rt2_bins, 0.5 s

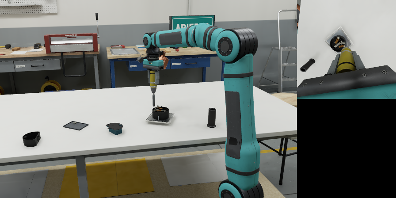R 639 252 218, 0 -1 -100, 77 64 0, 36. Camera -814 509 607, 94 -15 -32, -16 -99 -2

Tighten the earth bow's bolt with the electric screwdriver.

0 129 130 132 128 128 128 194
